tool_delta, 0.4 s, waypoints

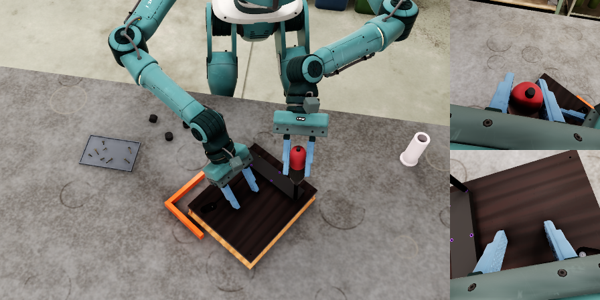R 52 1004 513, 42 80 -43, -71 0 -70, 56. L 154 829 483, -7 58 -81, -98 11 16, 33. Base. Camera 1830, 0 84 54, 100 0 0

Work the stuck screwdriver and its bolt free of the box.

R499500502500500500501 L500501501500500500477 B500500500
